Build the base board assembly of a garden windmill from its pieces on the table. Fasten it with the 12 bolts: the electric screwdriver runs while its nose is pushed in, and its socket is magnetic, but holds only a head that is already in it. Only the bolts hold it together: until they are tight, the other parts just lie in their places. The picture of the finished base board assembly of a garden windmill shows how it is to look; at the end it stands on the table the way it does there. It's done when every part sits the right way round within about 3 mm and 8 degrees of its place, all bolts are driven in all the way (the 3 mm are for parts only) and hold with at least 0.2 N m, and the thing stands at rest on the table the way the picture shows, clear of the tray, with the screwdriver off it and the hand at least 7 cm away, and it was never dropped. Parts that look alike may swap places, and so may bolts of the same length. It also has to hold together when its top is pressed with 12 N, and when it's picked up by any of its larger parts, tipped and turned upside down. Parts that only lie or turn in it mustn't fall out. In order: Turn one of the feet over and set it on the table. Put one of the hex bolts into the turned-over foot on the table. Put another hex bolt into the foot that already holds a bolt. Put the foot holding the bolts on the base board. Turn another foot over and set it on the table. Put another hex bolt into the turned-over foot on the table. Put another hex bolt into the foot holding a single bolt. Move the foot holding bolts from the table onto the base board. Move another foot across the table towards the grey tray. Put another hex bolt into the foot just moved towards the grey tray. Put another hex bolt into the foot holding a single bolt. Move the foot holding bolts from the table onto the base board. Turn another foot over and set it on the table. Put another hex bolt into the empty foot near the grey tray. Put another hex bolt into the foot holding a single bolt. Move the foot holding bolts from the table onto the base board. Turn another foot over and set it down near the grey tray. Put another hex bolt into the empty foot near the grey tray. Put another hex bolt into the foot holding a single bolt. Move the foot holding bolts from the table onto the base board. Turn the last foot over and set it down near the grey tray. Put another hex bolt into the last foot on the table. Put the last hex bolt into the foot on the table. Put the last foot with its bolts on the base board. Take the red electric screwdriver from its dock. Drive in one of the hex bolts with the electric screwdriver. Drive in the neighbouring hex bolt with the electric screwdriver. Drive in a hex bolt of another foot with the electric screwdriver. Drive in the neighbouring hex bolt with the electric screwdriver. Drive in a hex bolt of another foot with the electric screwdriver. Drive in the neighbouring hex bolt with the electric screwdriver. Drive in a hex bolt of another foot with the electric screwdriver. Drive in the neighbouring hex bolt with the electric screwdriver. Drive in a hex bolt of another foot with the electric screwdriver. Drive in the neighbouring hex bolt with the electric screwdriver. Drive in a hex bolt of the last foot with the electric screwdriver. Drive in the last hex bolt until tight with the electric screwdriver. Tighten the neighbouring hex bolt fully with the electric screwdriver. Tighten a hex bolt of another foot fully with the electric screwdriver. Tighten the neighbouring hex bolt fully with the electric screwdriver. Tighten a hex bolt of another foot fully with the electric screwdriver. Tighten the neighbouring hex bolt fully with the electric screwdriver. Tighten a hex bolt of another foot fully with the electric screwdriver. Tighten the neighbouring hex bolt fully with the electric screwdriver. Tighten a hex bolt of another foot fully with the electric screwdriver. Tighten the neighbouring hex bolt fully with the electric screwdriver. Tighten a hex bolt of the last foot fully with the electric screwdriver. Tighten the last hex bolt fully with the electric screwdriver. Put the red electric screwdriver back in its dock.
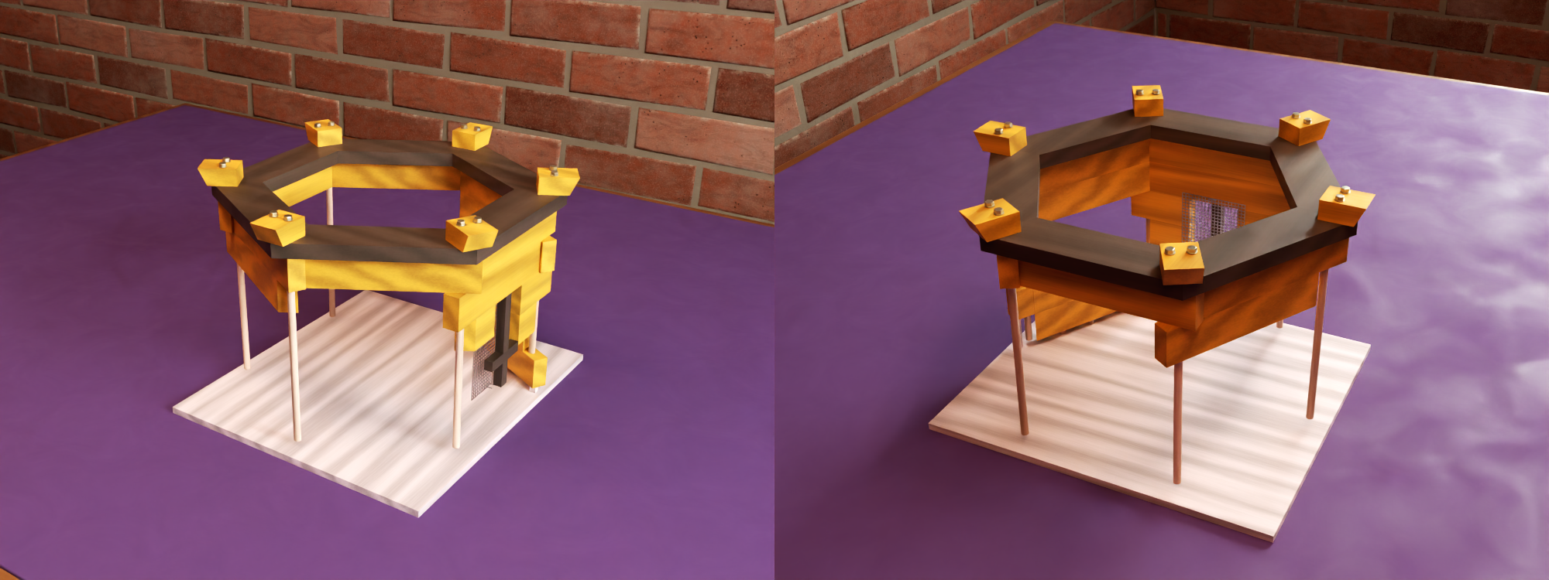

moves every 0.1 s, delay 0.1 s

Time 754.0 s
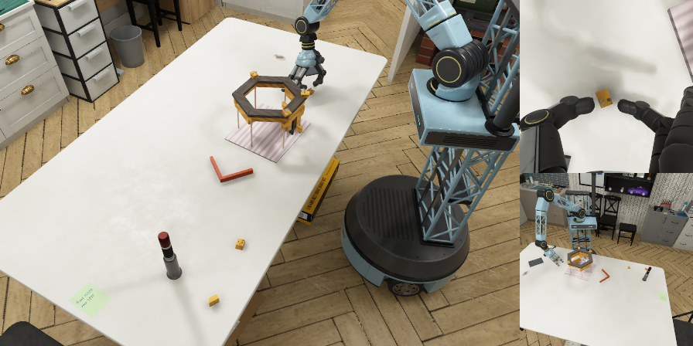C547 R560776645509595472415493449036t500469658i530625657m500528660r470625657e610615634

R501501497515480511500
R501501498512483510500
R501501498509486508500
R501501499506491506500
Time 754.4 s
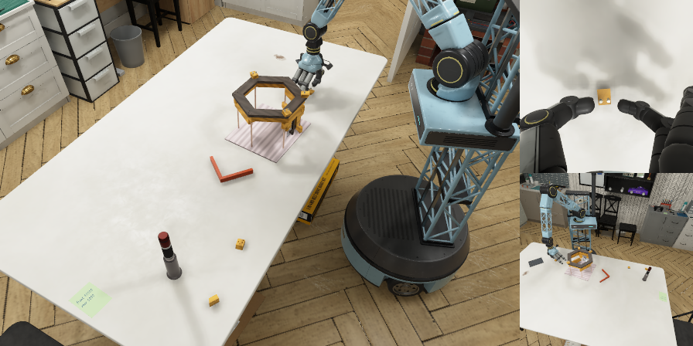C547 R561777645499600493434494425036t500469658i530625657m500528660r470625657e610606625

hold
hold
hold
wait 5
R500503500
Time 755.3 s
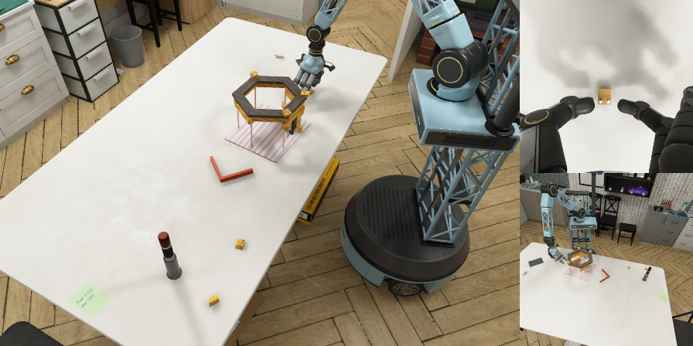C547 R561777645496600496437495423036t500469658i530625657m500528660r470625657e610605624

R500508500500499500500
R500511500
R500511500500499500500
R500509500500499500500
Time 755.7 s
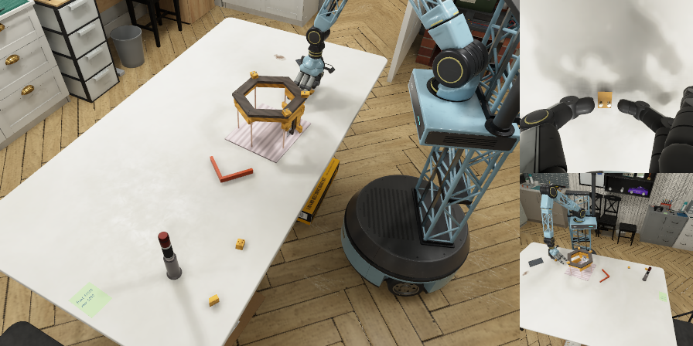C547 R561781644497600496438494422036t500469658i530625657m500528660r470625657e609608626

R500506500
R500505500500499500500
R501504500
R501503500
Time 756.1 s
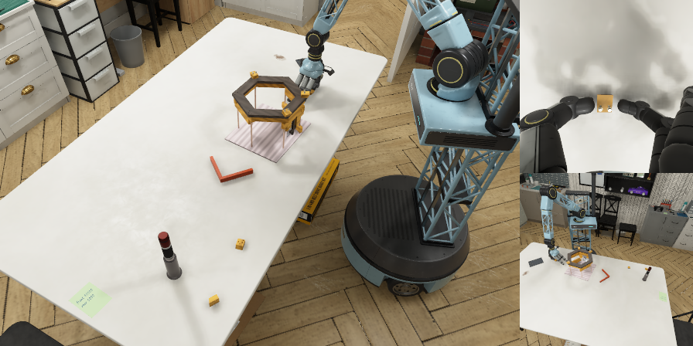C547 R561783645497600496439494421036t500469658i530625657m500528660r470625657e608609627

R501502500
hold
Rt500500501
R500501500
R500501500500500500500
hold
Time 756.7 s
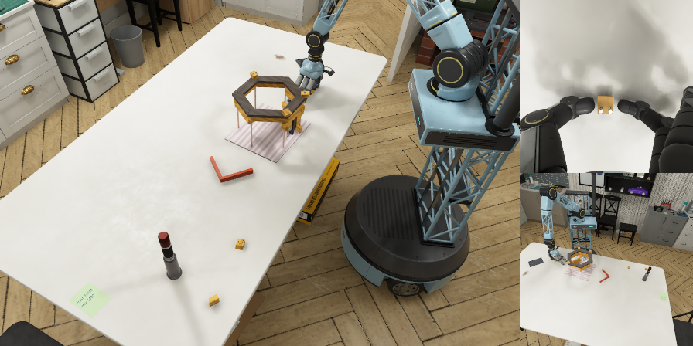C547 R561784645497600496439495421035t500470657i530625657m500528660r470625657e607609627

Rt500502501m500497500
Rt500504501m500495500
Rm500495500
Rt500504500m500495499
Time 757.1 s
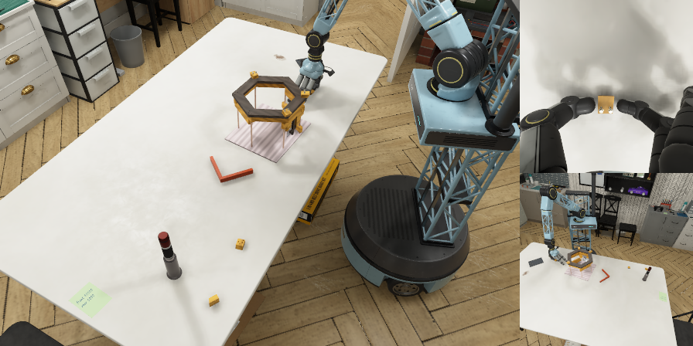C547 R561784645497600496439495421030t500472658i530625657m500525660r470625657e607609626

Rt500503500m500495500
Rt500503500m500495500
Rt500503500m500495500
Rt500500501m500499500
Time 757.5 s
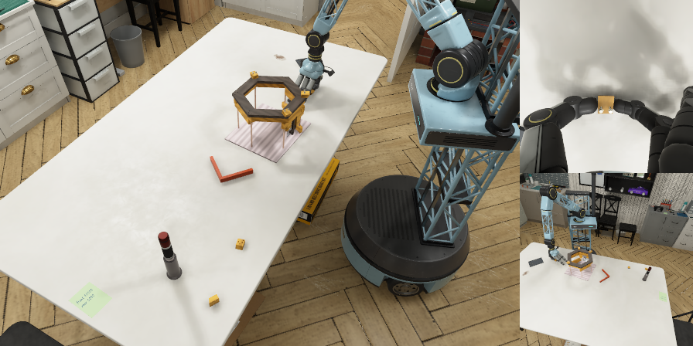C547 R561784645497600496439495421023t500474658i530625657m500520660r470625657e607609626

Rt500500499i500498501m500497498r500499501
Rt500502499i500494505m500495497r500495504
Ri500493506m500494497r500491507
Rt500503499i500492506m500494498r500492506
Rt500504499i500492506r500492506
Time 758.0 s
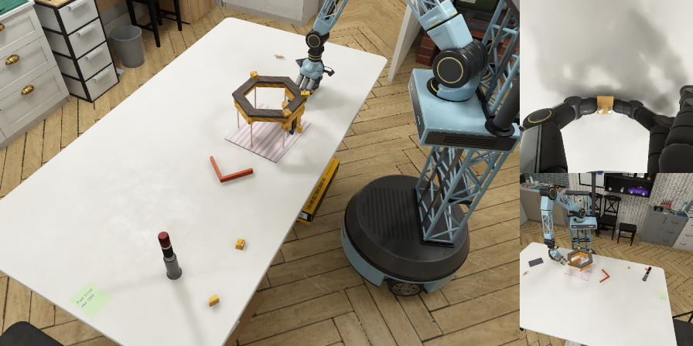C547 R561784645497600496439495421020t500475657i530620661m500518659r470620661e607609627

Ri500492506r500492505
Ri500492505r500492505
Ri500492505r500492505
Ri500492505r500492505
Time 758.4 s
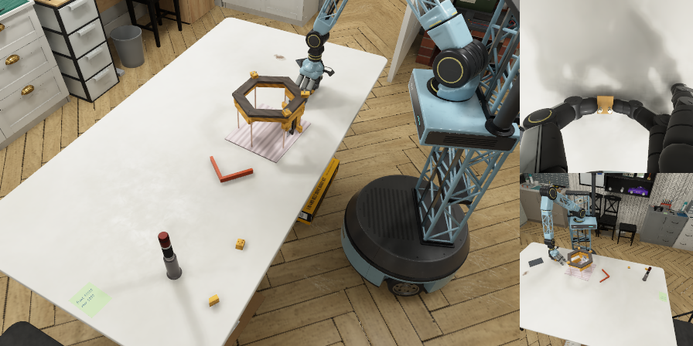C547 R561784645497600496439495421020t500475657i530611667m500518660r470611667e607610627

Ri500492505r500492505
Ri500492505r500492505
Ri500492505r500492505
Ri500492505r500492505
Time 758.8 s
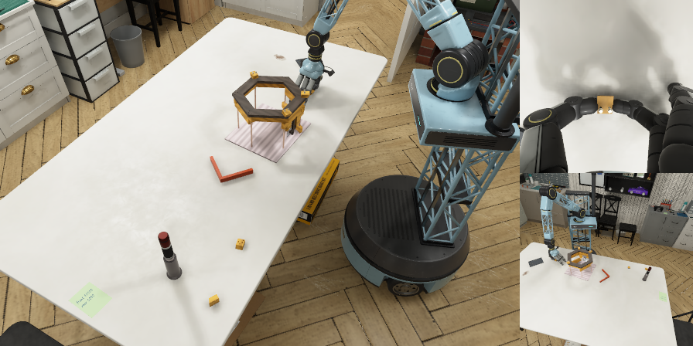C547 R561784644496600495439494421019t500475657i530608670m500518660r470607670e608610628

Ri500492505r500492505
Rr500492505
Ri500493504r500493504
Ri500494503r500494503
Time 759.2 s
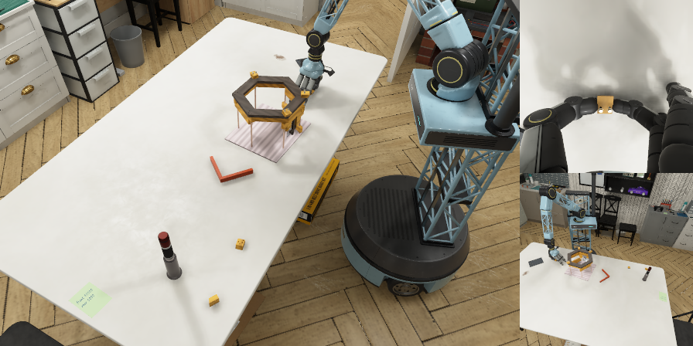C547 R560783644496600495439493421019t500475657i530606671m500518660r470606671e609610628

Rr500495503
Rr500494503
Ri500493504r500493504
Ri500492504r500494503
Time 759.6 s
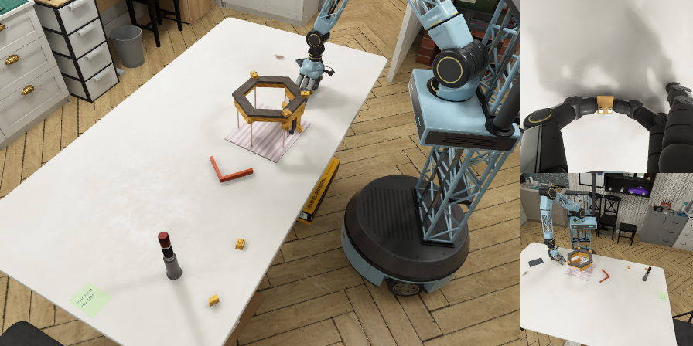C547 R560783644496600494439493421019t500475657i530606671m500518660r470606671e609610628

R501501501r500493504
R501496501
R502489502i500492504r500493504
R502477501502502499500i500492504
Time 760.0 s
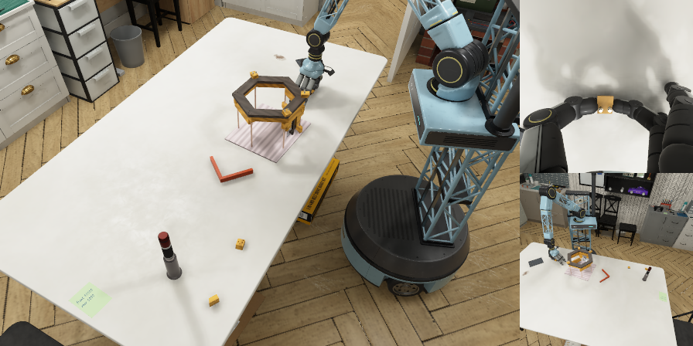C547 R561783644496600494439493421019t500475657i530603672m500518660r470604672e609609628

R501467499501503499500r500497501
R500460498501505499500
R499459499500507499500r500498501
R499457499500508500500r500497501
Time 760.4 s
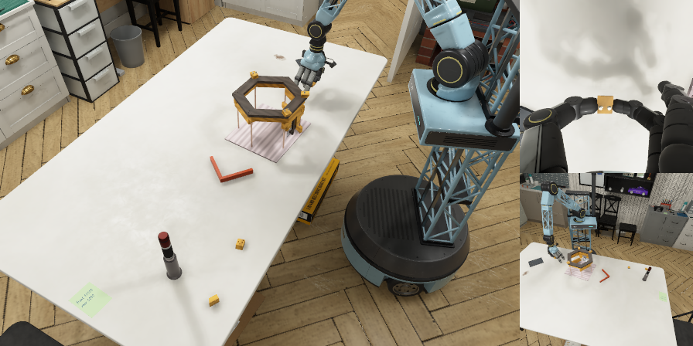C547 R561770644496600496435495424019t500475657i530595676m500518660r470597675e614600621

R500456500500508500500
R501456501500509500500
R501456500499510499500
R500456498499511499500t500503499m500495498
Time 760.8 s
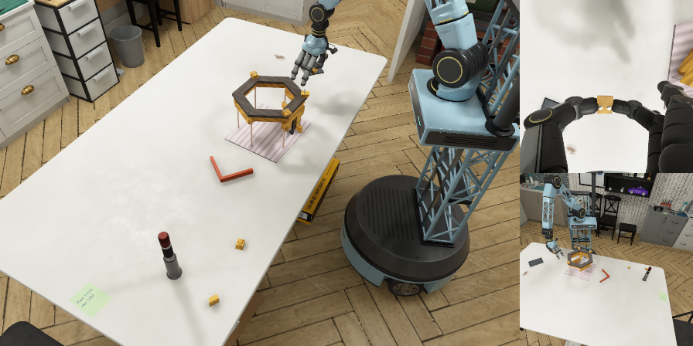C547 R561752644496600497426495432017t500476657i530595676m500517659r470594676e622589612

R498456496500512500500
R496458490500512500500t500504499
R495462482499512500500m500494498
R494467474499512499500
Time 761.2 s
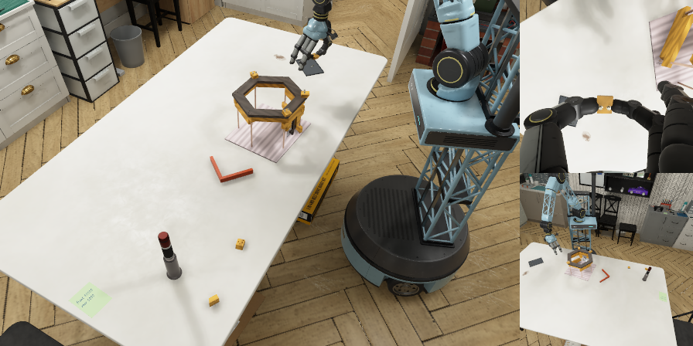C547 R560732641495600498415495448017t500476657i530595676m500516659r470594676e631578597

R493472469500512499500
R491479464500513500500
R490487461500513500500
R489494459499513500500
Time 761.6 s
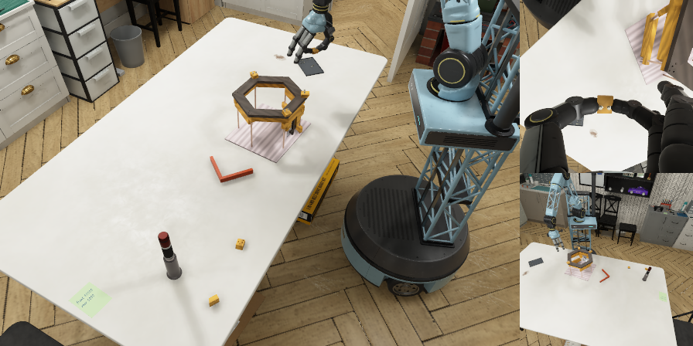C547 R557722630495600499408495462016t500477658i530595676m500516660r470594676e634574588

R488499458499513499500
R489502458499514499500
R487503458500514500500
R484502459500513500500
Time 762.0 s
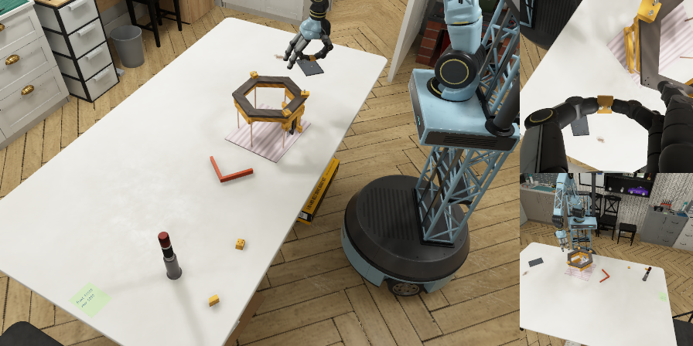C547 R552721610495600499401495484016t500477658i530595676m500516660r470594676e632572578

R482502460499513500500
R479502463499513500500
R477502464500513501500
R474500465500513501500
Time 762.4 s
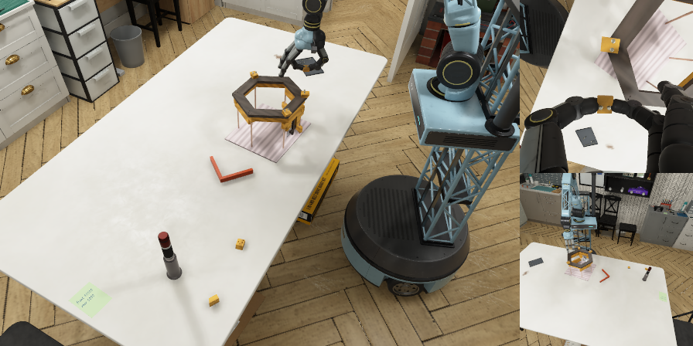C547 R545721596496600500400496501016t500477658i530595676m500516660r470594676e629572573

R472499466500513500500
R469500468499513500500
R468503470499512500500
R467503472500511501500
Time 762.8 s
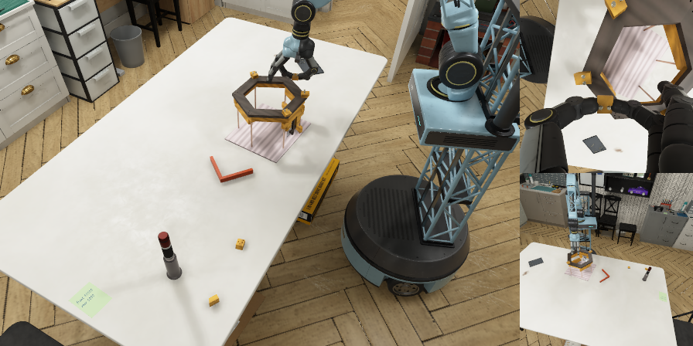C547 R533721582496600501402496521016t500477658i530595676m500516660r470594676e621575568

R466503474500511501500
R466502473500511501500
R465501473500511500500
R465501473500510500500
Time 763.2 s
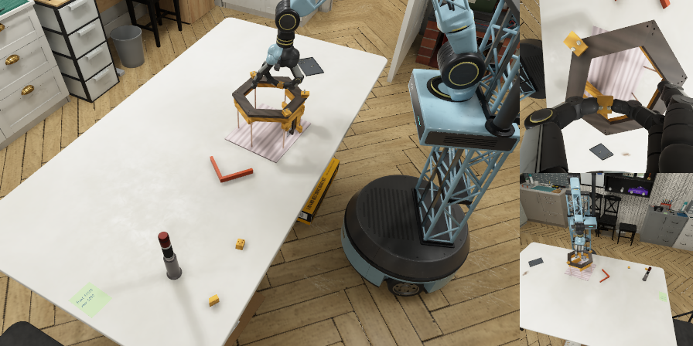C547 R519723571496600502407495537016t500477658i530595676m500516660r470594676e611580563

R465502474500509501500
R466504475500508501500
R466505474500507501500
R467507475500506501500
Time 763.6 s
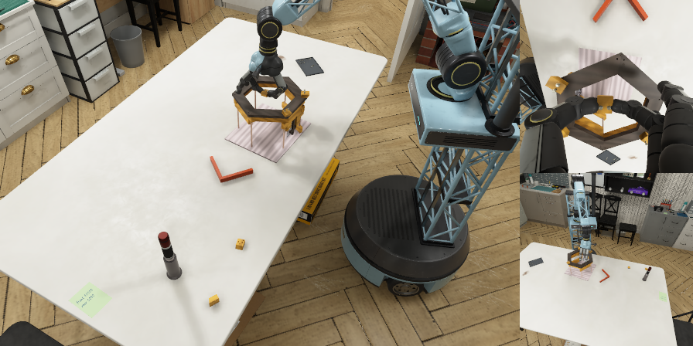C547 R504723560496600502413496550016t500477658i530595676m500516660r470594676e600586558

R471509478500506501500
R480511485
R490512491
R497508497
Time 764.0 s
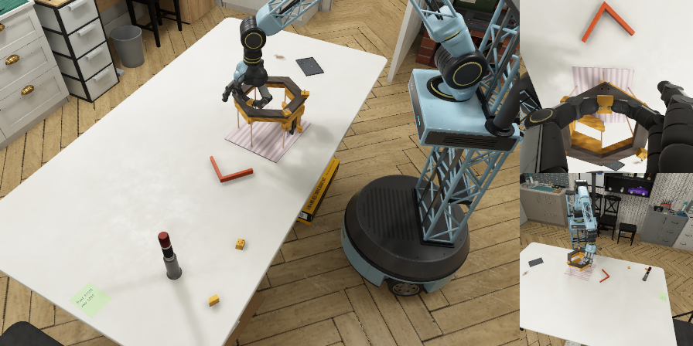C547 R492727551496600503418495556016t500477658i530595676m500516660r470594676e590593552

hold
hold
hold
hold
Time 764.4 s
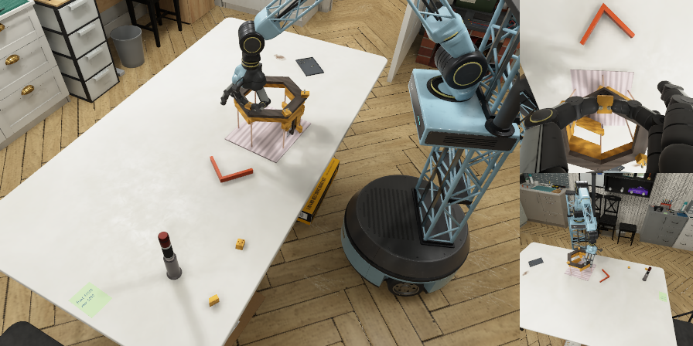C547 R491729550496600503417495556016t500477658i530595676m500516660r470594676e589594552

hold
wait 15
Rm500495498
R500500500
R500504500500500499500
